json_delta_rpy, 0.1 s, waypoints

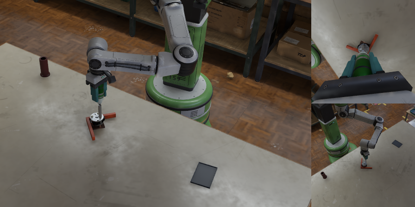R 721 -115 172, 0 0 -100, 96 -27 0, 37. Base. Camera 2048 590 1349, -74 -25 -63, -36 93 5

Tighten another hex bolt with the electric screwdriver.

{"arm": {"position": {"x": -1.2, "y": 0.3, "z": -3.5}, "rotation": {"roll": -0.3, "pitch": -0.1, "yaw": -0.1}, "grip": 0.29}, "base": {"forward": 0.1, "left": 0.5, "turn_left": 0.0}}
